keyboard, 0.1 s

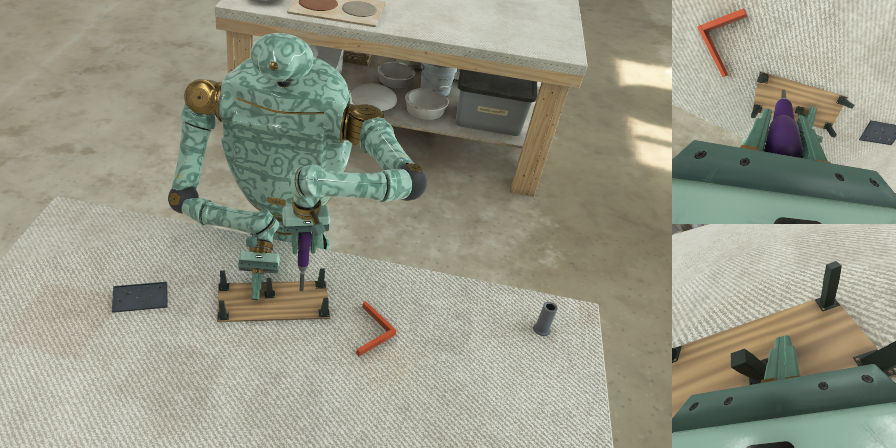R -127 1419 1347, -4 53 -85, -100 0 4, 0. L 2 1185 1298, 0 100 0, -99 0 -15, 35. Base. Camera 1441, 5 65 76, 100 -7 0

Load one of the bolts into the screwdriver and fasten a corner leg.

R> f1 s1 L> d11 f8 s3 e1 x10
